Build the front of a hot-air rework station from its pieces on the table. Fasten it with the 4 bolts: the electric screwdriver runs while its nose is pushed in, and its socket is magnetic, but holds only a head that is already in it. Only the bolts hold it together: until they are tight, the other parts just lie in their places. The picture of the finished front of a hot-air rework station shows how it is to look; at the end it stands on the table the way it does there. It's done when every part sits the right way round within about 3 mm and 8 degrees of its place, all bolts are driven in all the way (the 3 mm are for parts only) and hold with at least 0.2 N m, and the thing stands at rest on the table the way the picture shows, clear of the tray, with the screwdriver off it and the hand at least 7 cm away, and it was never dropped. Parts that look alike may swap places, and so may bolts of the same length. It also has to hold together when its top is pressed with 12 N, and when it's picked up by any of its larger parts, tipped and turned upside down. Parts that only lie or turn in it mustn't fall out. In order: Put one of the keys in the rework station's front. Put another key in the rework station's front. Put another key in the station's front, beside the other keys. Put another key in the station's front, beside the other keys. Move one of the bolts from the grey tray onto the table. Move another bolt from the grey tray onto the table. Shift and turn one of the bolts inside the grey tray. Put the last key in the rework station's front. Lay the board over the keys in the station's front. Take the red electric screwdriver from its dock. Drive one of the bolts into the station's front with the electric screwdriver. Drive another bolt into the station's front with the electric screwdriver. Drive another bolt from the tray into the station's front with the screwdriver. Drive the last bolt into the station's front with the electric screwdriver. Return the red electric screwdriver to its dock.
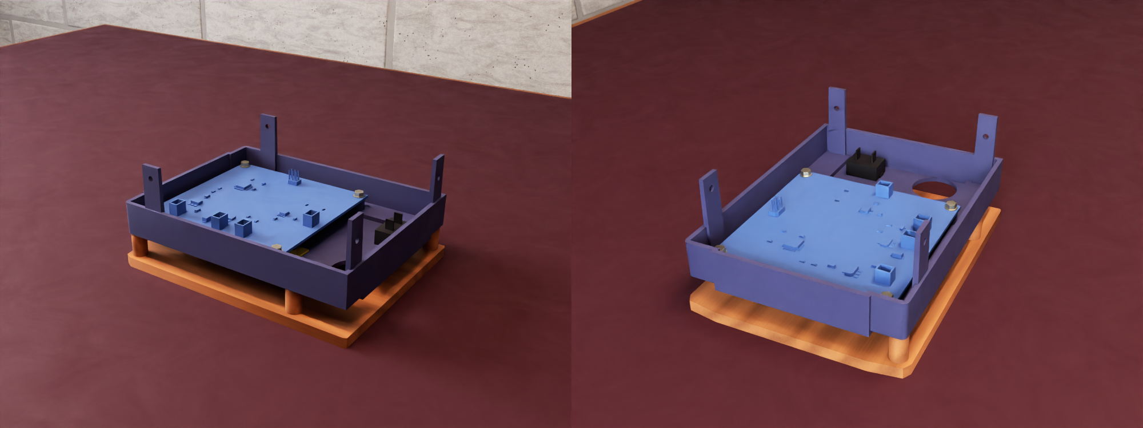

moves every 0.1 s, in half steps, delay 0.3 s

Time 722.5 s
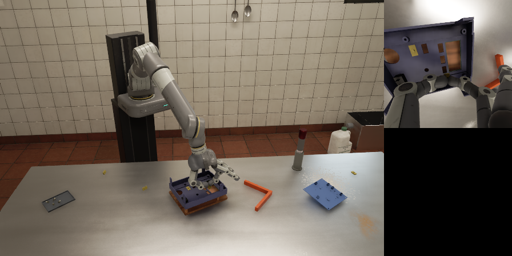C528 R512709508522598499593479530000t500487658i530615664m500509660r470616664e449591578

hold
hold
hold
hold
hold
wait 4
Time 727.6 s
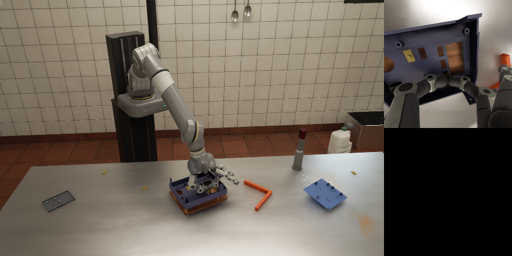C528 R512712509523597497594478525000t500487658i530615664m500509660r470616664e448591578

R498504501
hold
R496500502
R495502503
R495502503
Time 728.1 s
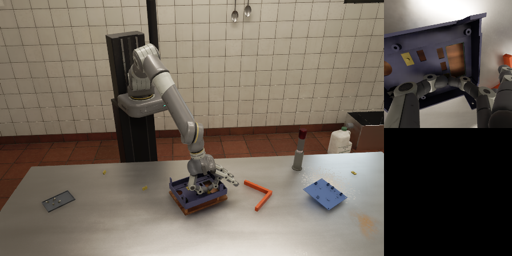C528 R511714509523597497595479525000t500487658i530615664m500509660r470616664e448591578

R496500502
R496500502501500502500
R496502500
R497504499503500505500t500501499
R499504498505500506500
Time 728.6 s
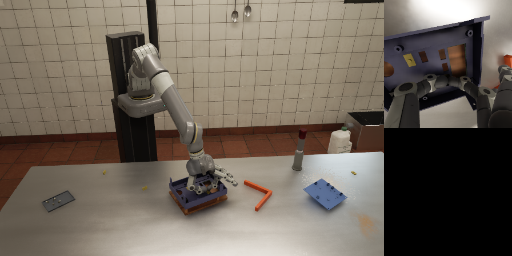C528 R511714510523597497595479525000t500488658i530615664m500509661r470616664e448591578

R502504499506500508500
R501502497505500511500
R501502497502500510500
R503504497502500508500
hold
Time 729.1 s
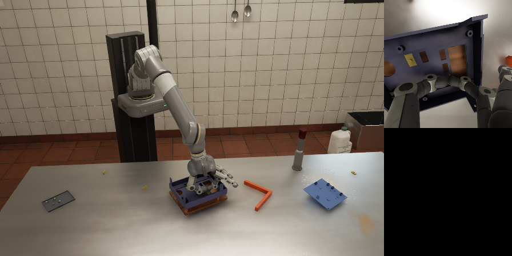C528 R511715510517599501596483524000t500488658i530615664m500510661r470616664e452594578

R501502497501500502500
hold
hold
hold
Rm500498499
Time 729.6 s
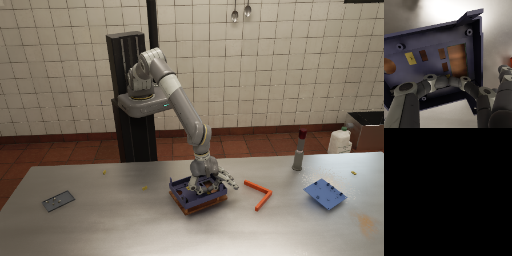C528 R511715509512599502596488524000t500488658i530615664m500510661r470616664e455596578

Rm500499500
Rt500499500m500501500
Rt500497500m500503500
Rt500498500
hold
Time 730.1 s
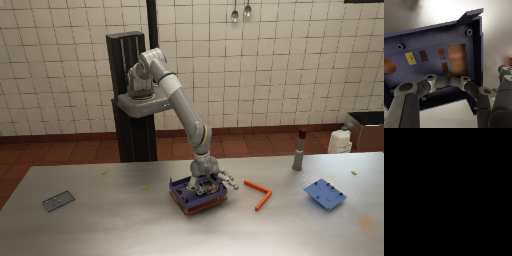C528 R511715509512599502596488524000t500488658i530615664m500510661r470616664e455596578

R501498502t500498500m500503500
R501496502
R501496502t500497500i500503498m500503500r500503498
R500494500i500506495r500506496
R500494500i500507495m500501499r500507495
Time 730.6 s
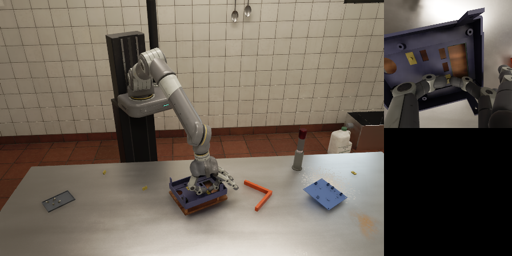C528 R511715509512599502596488524006t500485658i530615664m500514661r470616664e455596578

R500492500t500499500i500506495r500505496
R500492500
hold
Ri500501499r500501499
hold
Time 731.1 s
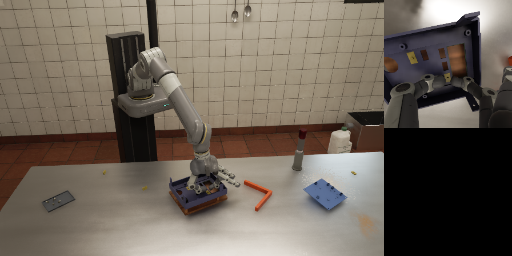C528 R511713509512599502596488524009t500483657i530624658m500516660r470624658e455595578

hold
hold
Rr500502498
hold
hold
hold
Rr500503497
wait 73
R500484500
R497466499t500499500m500501500
R490448502500504500500
R477438506501510502500t500497500m500502500
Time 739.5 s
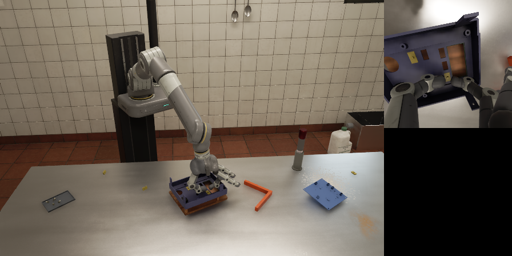C528 R511712509512599502596488524009t500483657i530624657m500516660r470622659e455594579

R453438513502520504500m500502500
R429444517502530504500t500497500m500502500
R414456518502536504500t500496500m500503500
R405468519503540505500t500498500
R405480519504540505500t500496500m500505500e476458535
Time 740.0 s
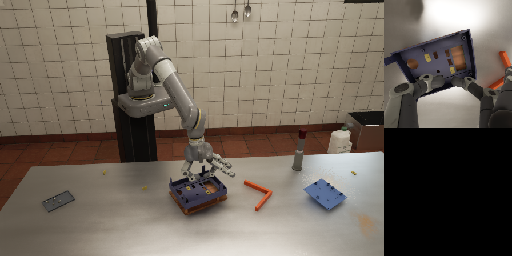C528 R501696512511599500599489509015t500480658i530624657m500518660r470622659e449580586

R402488516504540505500t500498500m500502500
R403496518503542507500t500495500m500505500
R402502521503542507500t500498501m500502500
R403506523503540505500t500494501m500505500
R400506522503540505500t500498500m500501500
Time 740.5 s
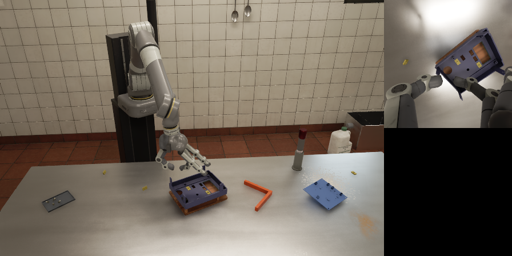C528 R474691517507600499595493470023t500476657i530624657m500523660r470622659e441568596

R404512520503540505500t500495500m500504500
R412522519503538505500t500497500
R432546514503528505500
R453570508502518504500
R474576505501510502500
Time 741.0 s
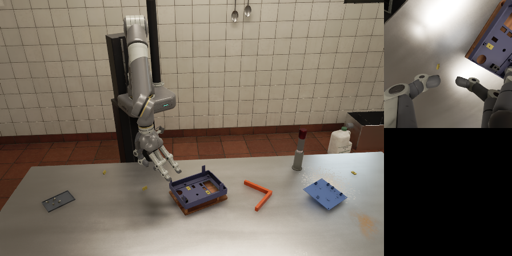C528 R447694523502600499577498436034t500471658i530624657m500528660r470622659e435564600

R488564503499506503500
R495546503
R500534500
R500518500
R500506500
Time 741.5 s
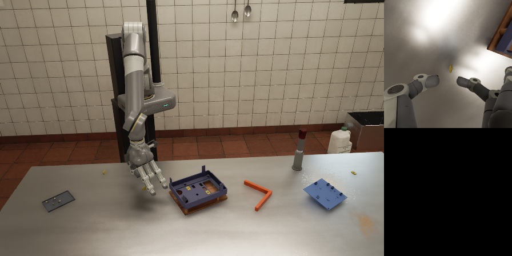C528 R440712524500600500569500428036t500470658i530624657m500529660r470622659e435571592

hold
hold
hold
hold
hold
hold
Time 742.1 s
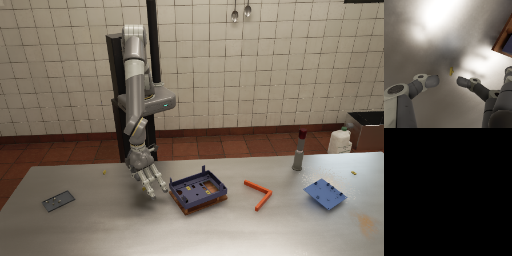C528 R440714524500600499570500428036t500470658i530624657m500529660r470622659e435572591

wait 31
R502506504500502500500
R505516506
R504520505500502500500
R501516502
R498514501
R498514501
R501512502
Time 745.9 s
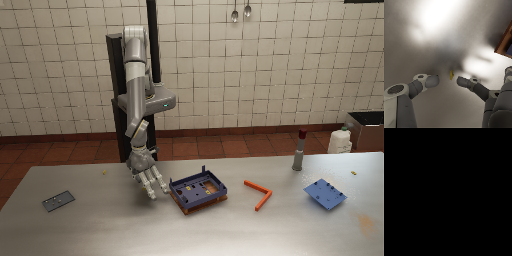C528 R440718525500600500569500427036t500470658i530624657m500529660r470622659e436573589

R499508503
R498504505
R496500506
R495498504
R494500505
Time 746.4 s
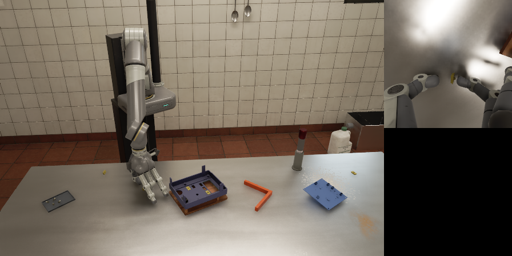C528 R440721526500600500569500427036t500470658i530624657m500529660r470622659e436575588

R494500505
R496498506
R497492503
R498486501t500502500m500499500r500502498
R501484497499502498500t500503500m500497499
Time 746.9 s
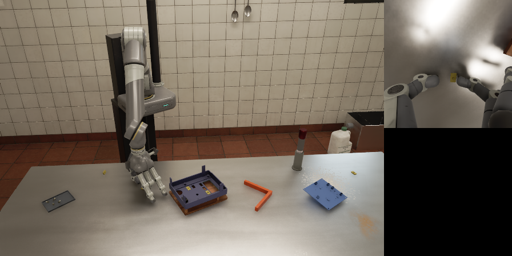C528 R438720527500600499569500427036t500470658i530624657m500529660r470622659e435574589

R506486495498502496500t500507498i500495504m500491496r500499500
R509490491495500494500t500511496i500493506m500484493r500497503
R508492490492500493500t500516493i500492506m500477488r500495504
R507494492493500494500i500492506m500483492r500493505
R506496493496500495500t500513495i500492506m500485494r500493505
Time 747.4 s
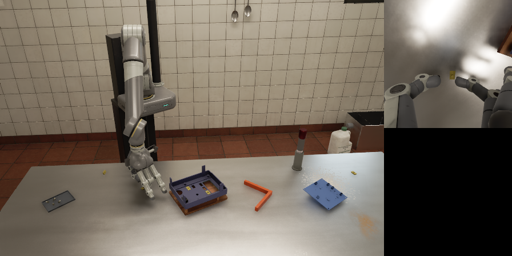C528 R440717526502600497568496427021t500476656i530621660m500520656r470618663e433572591

R503498497t500512496i500492505m500488497r500492505
Rt500512496i500492505m500487496r500492505
Rt500511497i500492505m500488496r500492505
Rt500495504i500513490m500508507r500515489
Rm500508506r500519485
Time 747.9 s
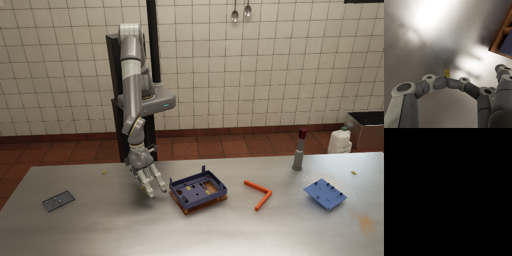C528 R441716524506600494568492427000t500488654i530608669m500506653r470608670e431571591

Ri500514490
Rr500507494
Ri500504498
Ri500503498
hold
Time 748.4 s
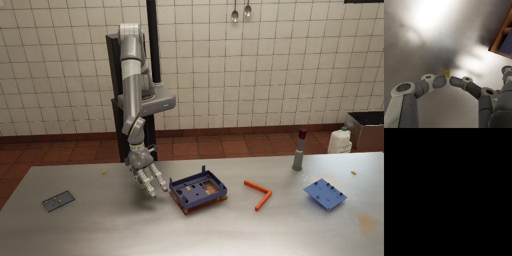C528 R441716524506600494568492427007t500484658i530622659m500514660r470625657e431571591

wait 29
R502502499500502500500
R502506499500512500500
R501510502500520500500
R501512502500522500500
R501512502498518501500
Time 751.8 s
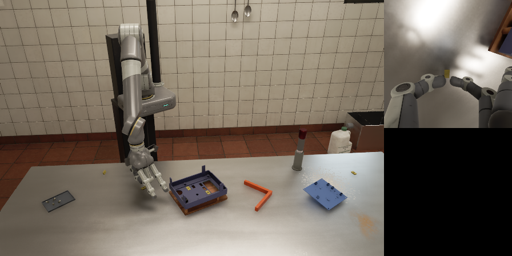C528 R441717524506600494565492424007t500483658i530625657m500514660r470625657e432571591

R502512499498510501500
R500510500500504500500
R497510499
R497508499
hold
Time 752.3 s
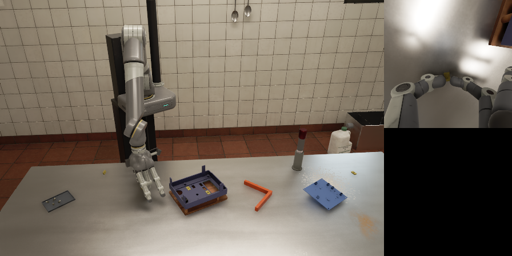C528 R441720525504600493554491416007t500483658i530625657m500514660r470625657e434573590

hold
Rt500505500m500495500
hold
Rt500505500m500495500
Rt500504500m500496500
Rt500499500m500499500
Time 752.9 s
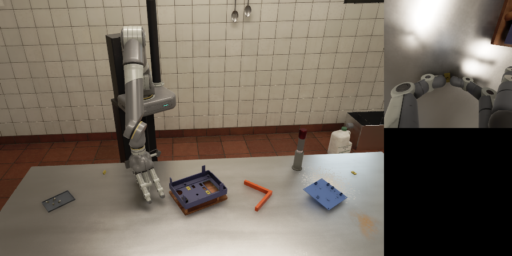C528 R441721524505600493554491416003t500485658i530625657m500512660r470625657e434573589

Rt500500499i500498502m500498498r500497503
Ri500497503r500495505
Rt500501499i500496503m500497499
Ri500497503
Ri500497502
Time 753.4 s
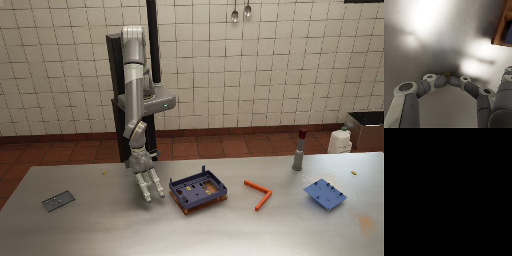C528 R441721524505600493554491416000t500487658i530623658m500509660r470623659e434573589

Ri500496503
hold
Ri500497502
hold
hold
hold
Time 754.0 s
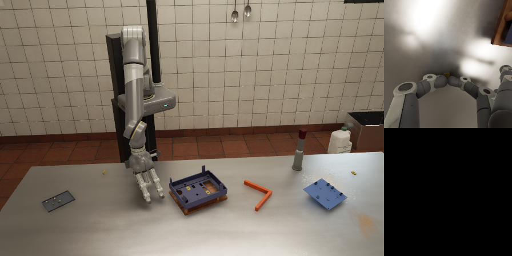C528 R441721524505600493554491416000t500487658i530615664m500509660r470620661e434573589

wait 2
R500498500
R500496500
R500490500m500497498
R500484500
R503472501
R506460499500496500500
R516444497499490498500
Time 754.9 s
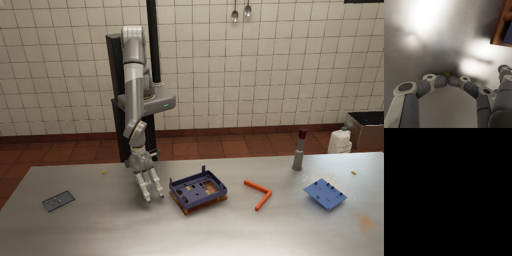C528 R441719524505600493554491416000t500487658i530615664m500509660r470620661e434572590

R527430496499484498500
R541426494497476499500
R560434492497468499500
R575448490499460498500
R585460489498454496500
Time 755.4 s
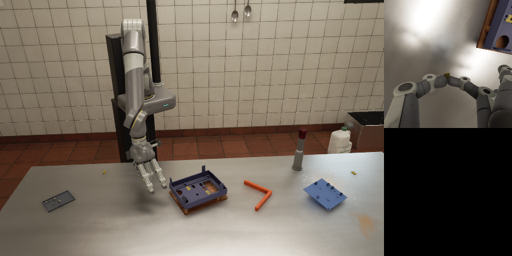C528 R445704524506599492562490422000t500487658i530615664m500509660r470620661e434564599

R589468488497450497500t500501500
R592470489495448498500
R594484490496448495500
R594506490496450495500m500498499
R592522489496450495500
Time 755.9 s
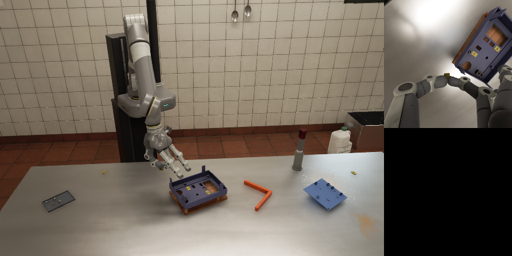C528 R468692521511599492589486456000t500487658i530615664m500508660r470620661e437563601

R592526491496448495500
R592524489494448496500
R590522485494452496500
R573528486497462497500
R547540492497474497500
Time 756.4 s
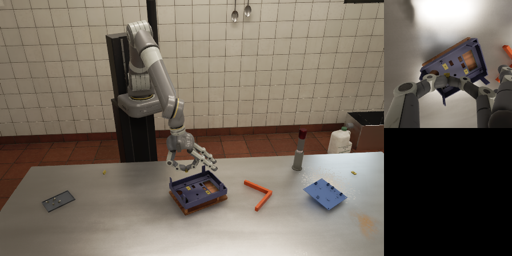C528 R494695518517598496598483505000t500487658i530615664m500508660r470620661e442573591

R521546497498488496500
R506546499499496498500
R499540498
R498534501t500502499
R498522501
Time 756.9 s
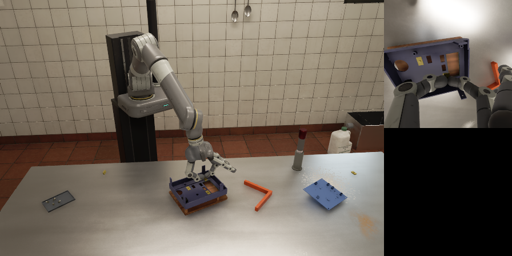C528 R509705516520598499593482531000t500487658i530615664m500508660r470620661e447584583

hold
hold
hold
hold
hold
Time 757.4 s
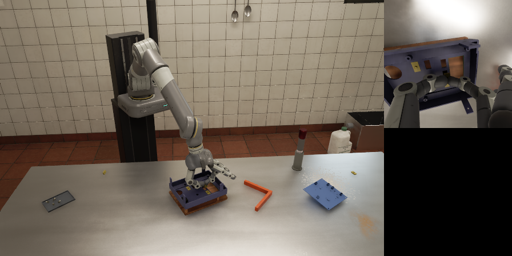C528 R509711515520598498593482531000t500487658i530615664m500509660r470620661e448586581

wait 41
R500502500500498500500
R502504499498496501500
R501506497498494501500
R499506498499492503500
R499506498
R500506500500498500500
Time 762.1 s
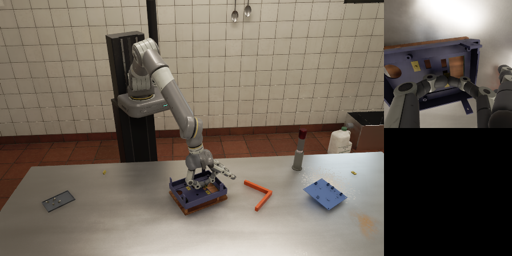C528 R509712515520598498592482534000t500487658i530615664m500509660r470620661e448587581

R501508502
R498508501
hold
R496502502
R496502502
